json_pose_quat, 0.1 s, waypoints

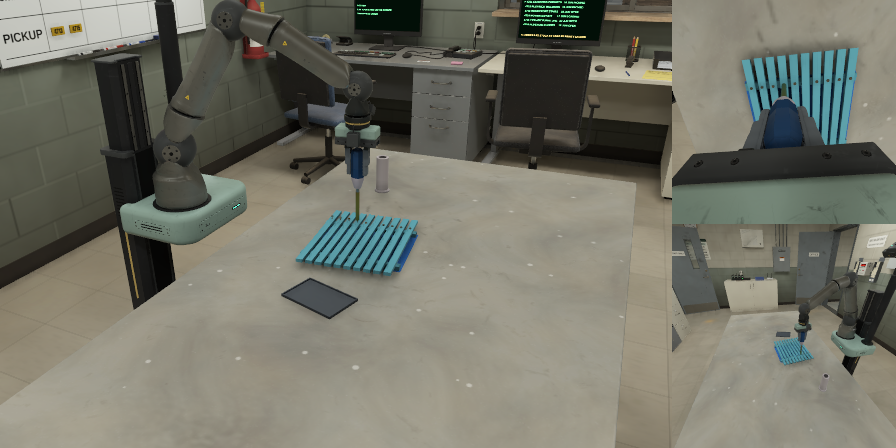R 525 151 177, -1 1 -100, 99 12 0, 33. Base. Camera 1155 -1228 725, -41 81 -42, 90 44 -2
{"arm": {"position": [0.525, 0.151, 0.177], "rotation": [0.005, -0.664, -0.748, -0.001], "gripper": 0.033}, "base": [0.000, 0.000, 0.000]}

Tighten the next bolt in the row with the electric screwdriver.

{"arm": {"rotation": [0.001, -0.663, -0.748, -0.004], "gripper": 0.023}}
